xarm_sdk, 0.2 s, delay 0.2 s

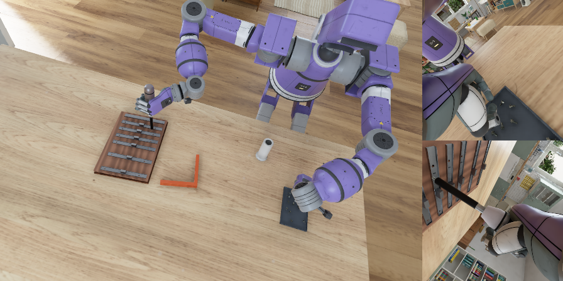R 415 -605 170, -3 -99 -13, 99 -2 -10, 0, tips 35 62 104, 19 36 70, 5 36 70, -9 32 65. L 503 59 23, -6 1 -100, 97 -25 -6, 0, tips 17 -36 106, 18 -58 108, 6 -43 74, -10 -40 66. Base. Camera 1021 -255 902, -59 -5 -81, -26 96 13
right.set_servo_cartesian([415.5, -604.9, 170.1, -143.2, 80.4, 125.3])
right.set_gripper_position(0)
right.move_thumb(34.9, 61.9, 103.6)
right.move_index(19.4, 35.8, 70.0)
right.move_middle(5.5, 35.5, 69.6)
right.move_ring(-9.1, 31.6, 64.5)
left.set_servo_cartesian([503.3, 58.6, 23.3, -176.7, 0.0, 75.2])
left.set_gripper_position(0)
left.move_thumb(17.2, -35.9, 106.0)
left.move_index(18.3, -58.3, 107.6)
left.move_middle(6.2, -43.3, 74.3)
left.move_ring(-10.3, -40.0, 65.8)
base.move(0.0, 0.0, 0.0)

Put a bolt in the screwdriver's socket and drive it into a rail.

right.set_servo_cartesian([397.5, -600.2, 166.6, -144.4, 80.1, 124.0])
right.move_thumb(33.9, 64.5, 102.2)
right.move_index(20.6, 46.6, 58.8)
right.move_middle(6.1, 42.6, 55.6)
right.move_ring(-10.2, 40.6, 52.7)
left.set_servo_cartesian([502.9, 58.8, 23.7, -176.8, 0.0, 75.2])
left.move_thumb(17.3, -35.7, 106.1)
left.move_index(18.0, -58.4, 107.5)
left.move_middle(6.2, -43.3, 74.4)
left.move_ring(-9.5, -40.2, 65.7)
base.move(-0.1, -0.1, 0.0)
